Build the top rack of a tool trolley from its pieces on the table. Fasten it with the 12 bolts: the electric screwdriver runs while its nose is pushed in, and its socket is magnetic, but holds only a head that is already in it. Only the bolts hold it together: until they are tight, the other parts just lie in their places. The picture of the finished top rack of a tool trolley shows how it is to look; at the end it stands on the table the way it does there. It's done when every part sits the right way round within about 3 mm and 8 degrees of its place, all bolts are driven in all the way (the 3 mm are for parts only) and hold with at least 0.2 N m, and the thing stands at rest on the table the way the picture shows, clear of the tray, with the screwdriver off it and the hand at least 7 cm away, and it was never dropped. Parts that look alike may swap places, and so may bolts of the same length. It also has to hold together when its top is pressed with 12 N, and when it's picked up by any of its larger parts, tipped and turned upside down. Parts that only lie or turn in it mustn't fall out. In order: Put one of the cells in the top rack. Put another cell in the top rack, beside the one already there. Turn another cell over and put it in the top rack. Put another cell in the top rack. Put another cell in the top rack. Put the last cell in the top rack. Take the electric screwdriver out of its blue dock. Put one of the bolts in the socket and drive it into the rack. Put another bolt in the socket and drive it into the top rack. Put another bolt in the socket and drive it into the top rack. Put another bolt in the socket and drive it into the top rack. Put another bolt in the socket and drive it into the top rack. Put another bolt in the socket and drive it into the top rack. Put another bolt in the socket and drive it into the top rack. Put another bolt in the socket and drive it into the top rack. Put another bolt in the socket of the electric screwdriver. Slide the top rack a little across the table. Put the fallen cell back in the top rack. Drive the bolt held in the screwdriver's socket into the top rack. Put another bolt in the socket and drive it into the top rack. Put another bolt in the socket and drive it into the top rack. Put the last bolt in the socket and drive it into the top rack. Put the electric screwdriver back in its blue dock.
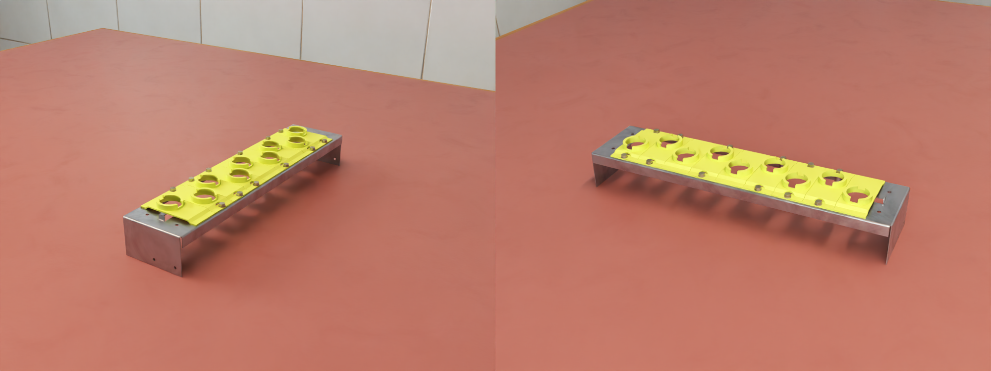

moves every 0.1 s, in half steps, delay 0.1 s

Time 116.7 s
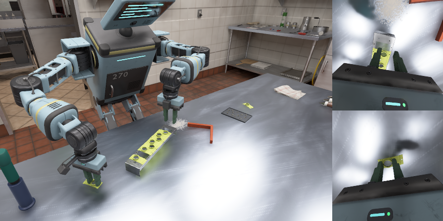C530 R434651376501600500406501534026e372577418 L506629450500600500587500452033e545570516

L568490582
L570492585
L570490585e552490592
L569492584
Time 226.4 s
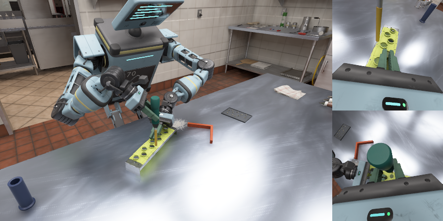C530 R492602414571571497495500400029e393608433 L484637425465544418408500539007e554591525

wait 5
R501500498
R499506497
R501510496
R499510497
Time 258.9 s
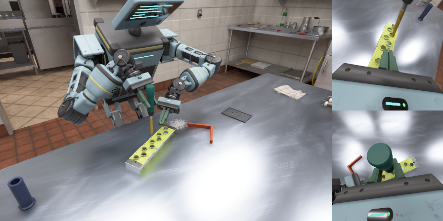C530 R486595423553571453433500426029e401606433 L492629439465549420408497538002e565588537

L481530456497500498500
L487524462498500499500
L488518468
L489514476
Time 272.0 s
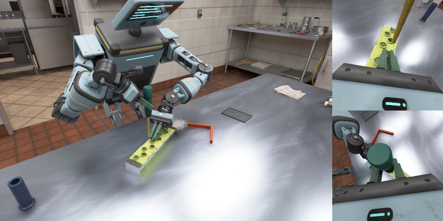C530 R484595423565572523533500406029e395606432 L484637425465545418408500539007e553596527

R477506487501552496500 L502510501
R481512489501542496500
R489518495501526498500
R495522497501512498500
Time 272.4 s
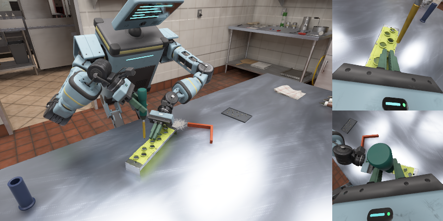C530 R479598421571571498498500400029e384609435 L484637425465545418408500539007e553597527

R498520499
R500514500
hold
R500502500
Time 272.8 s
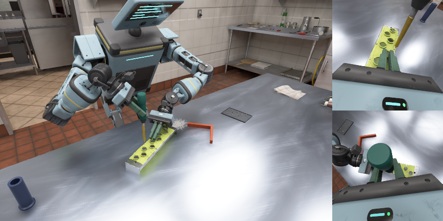C530 R479601421571570497495500400029e382611437 L484637425465545418408500539007e553597527

hold
hold
hold
hold
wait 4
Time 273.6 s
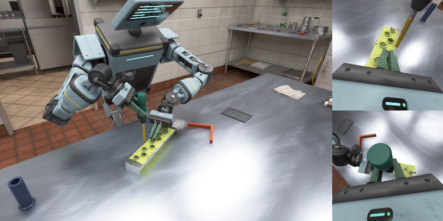C530 R479602421571570497495500400029e382611437 L484637425465545418408500539007e553597527

hold
hold
hold
hold
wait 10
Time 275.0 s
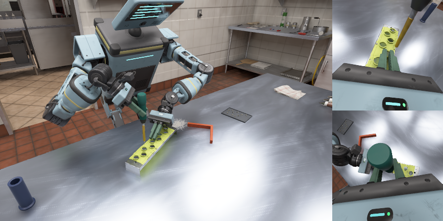C530 R479601421571570497495500400029e382611437 L484637425465545418408500539007e553597527

hold
hold
hold
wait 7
R501502498
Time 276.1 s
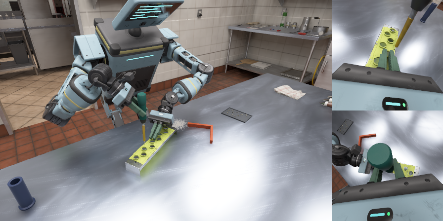C530 R479601421571570497495500400029e382611437 L484637425465545418408500539007e553597527

R501506496
R501510496
R499510497
R498506499
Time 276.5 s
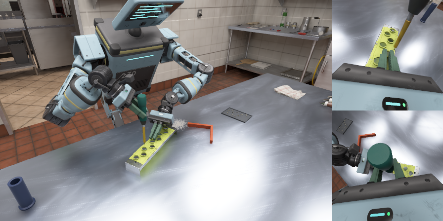C530 R479603420571570497495500400029e381612437 L484637425465545418408500539007e553597527

hold
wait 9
R501500498
hold
R500502500
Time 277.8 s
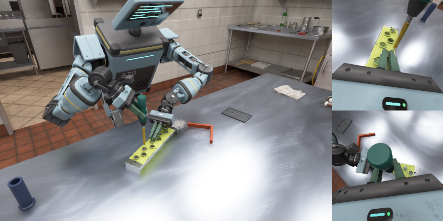C530 R479604420571570497495500400029e381612437 L484637425465545418408500539007e553597527

hold
hold
R501502498
hold
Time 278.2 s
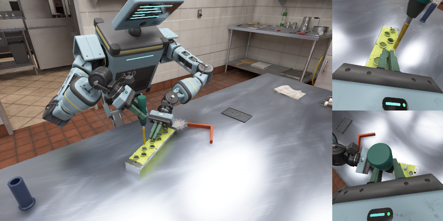C530 R479604420571570497495500400029e381613438 L484637425465545418408500539007e553597527

hold
R500498500
R499500502
hold
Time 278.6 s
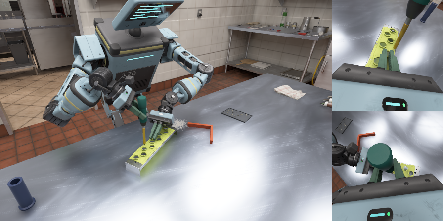C530 R479605420571571497495500400029e381613438 L484637425465545418408500539007e553597527

R498500499
R498500496
hold
R501502498
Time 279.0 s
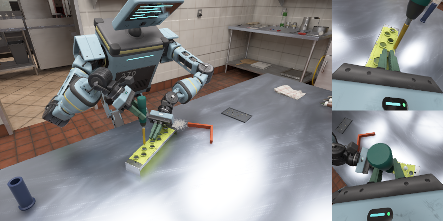C530 R479605420571570497495501400029e380613438 L484637425465545418408500539007e553597527

hold
hold
R500500500
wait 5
Re487486494
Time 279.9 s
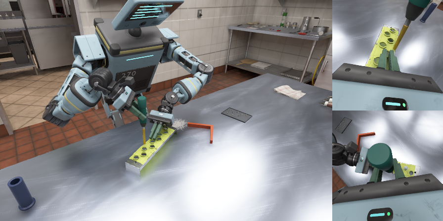C530 R479605420571571497495500400029e380613438 L484637425465545418408500539007e553597527

hold
hold
hold
hold
R500504500
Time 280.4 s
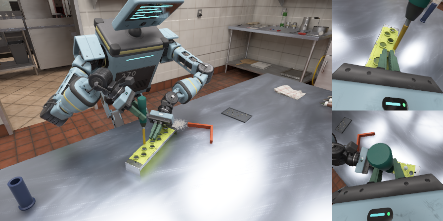C530 R479605420571571497495500400029e379611437 L484637425465545418408500539007e553597527

R500506500
R501508498
R501508498
R501510498
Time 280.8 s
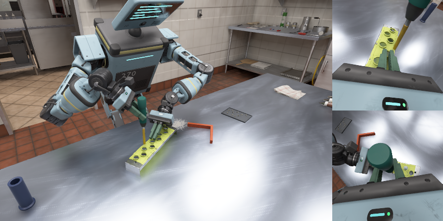C530 R479606420571570497495500400029e379611437 L484637425465545418408500539007e553597527

hold
hold
R501508498
R501510498
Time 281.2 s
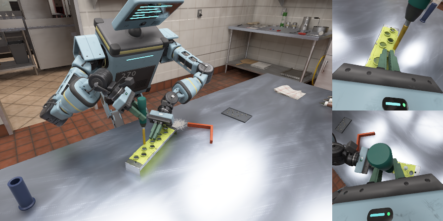C530 R479606421571570497495500400029e379612437 L484637425465545418408500539007e553597527

hold
R501510498
hold
hold
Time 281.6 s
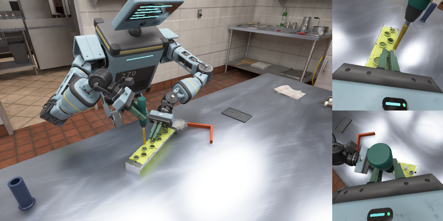C530 R479606421571570497495500400029e378612438 L484637425465545418408500539007e553597527

R501510498
hold
R501510498
hold
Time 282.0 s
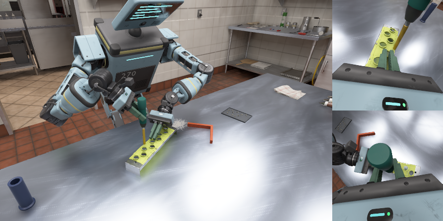C530 R479606421571570497495500400029e378612438 L484637425465545418408500539007e553597527

R501512498
hold
hold
hold
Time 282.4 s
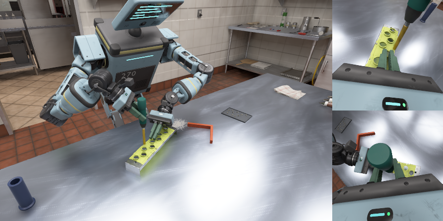C530 R479606421571570497495500400029e378612438 L484637425465545418408500539007e553597527

hold
hold
hold
hold
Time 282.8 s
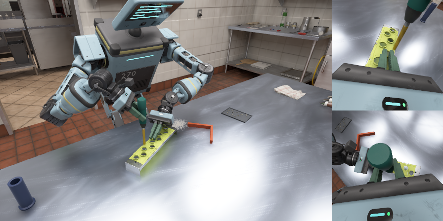C530 R479606421571570497495500400029e378612438 L484637425465545418408500539007e553597527

hold
R501510498
hold
R501512498
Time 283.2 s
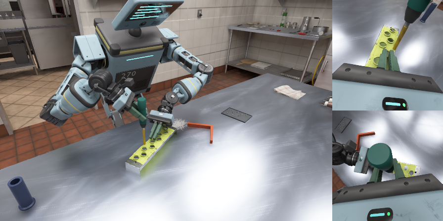C530 R479607421571570497495500400029e378612438 L484637425465545418408500539007e553597527

hold
hold
hold
hold
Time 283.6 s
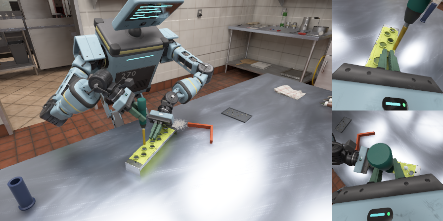C530 R479607421571570497495500400029e378612438 L484637425465545418408500539007e553597527

hold
hold
hold
hold
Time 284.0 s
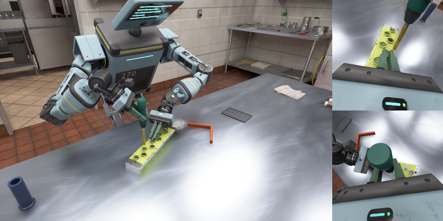C530 R479607420571570497496500400029e378612438 L484637425465545418408500539007e553597527

hold
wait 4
Re486486496
hold
R501510498
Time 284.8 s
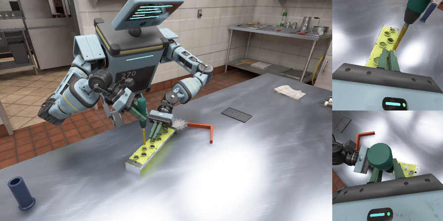C530 R479607420571570497495500400029e377611437 L484637425465545418408500539007e553597527

hold
hold
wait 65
R503508499
R503504499
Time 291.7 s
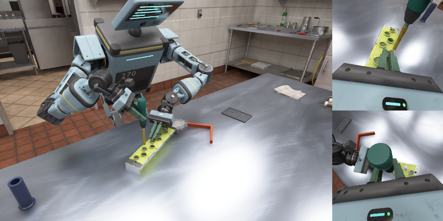C530 R479607421571570497495500400029e376610437 L484637425465545418408500539007e553597527

R501498498
R501494498
R501488498
R501474498
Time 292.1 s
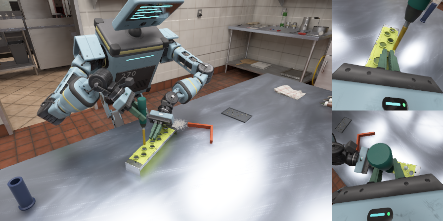C530 R479606420571570497495500400029e377610437 L484637425465545418408500539007e553597527

R500462500
R500462500 L503506502
R500464500 L503500502
R500470500 L506490509
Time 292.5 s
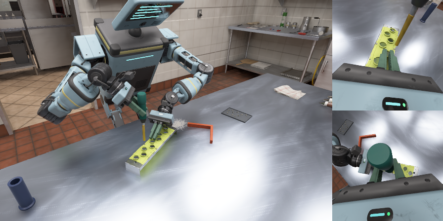C530 R479600420571571497495500400029e379607435 L484637425465545418408500539007e553597527

R500478500 L509476518
R500486500 L513466528502500501500e524482521
L518462538503498502500
L529466546507494507500
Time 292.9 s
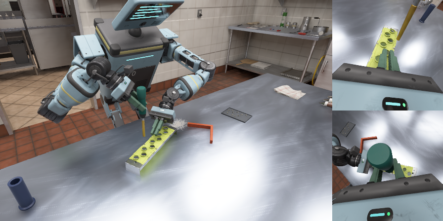C530 R479595420571570497495500400029e381604433 L486632429465546418408500539007e557594529

L543474548513488516500
L558486546521480526500
L572498543529474536500
L582506540534468542500
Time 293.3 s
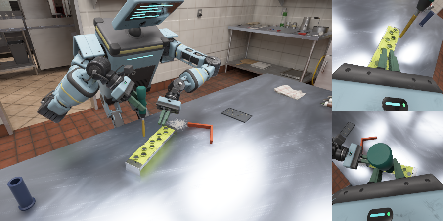C530 R479595420571570497495500400029e381604433 L495627439467550420405485529007e566589539

L584510539536462543500
L584512539536460543500
L583512541535460541500
L584512539533458537500
